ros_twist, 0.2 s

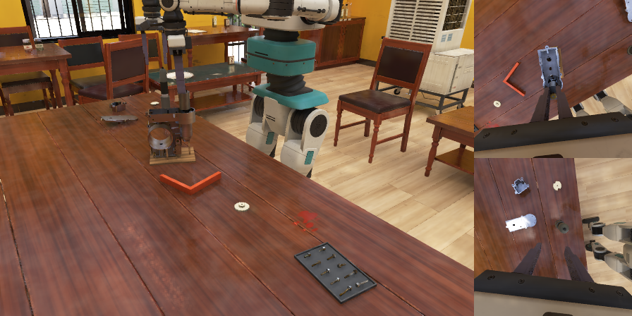R 481 -239 256, 0 0 -100, -94 34 0, 60. L 556 120 239, -4 1 -100, -42 -91 1, 16. Base. Camera 1066 1151 553, -52 -73 -44, -82 57 1

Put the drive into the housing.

right_twist: {linear: {x: 0.000, y: 0.000, z: 0.000}, angular: {x: 0.00, y: 0.00, z: 0.00}}
right_gripper: {position: 0.060}
left_twist: {linear: {x: 0.010, y: -0.009, z: -0.078}, angular: {x: 0.12, y: 0.23, z: 0.00}}
left_gripper: {position: 0.008}
cmd_vel: {linear: {x: 0.000, y: 0.000}, angular: {z: 0.00}}
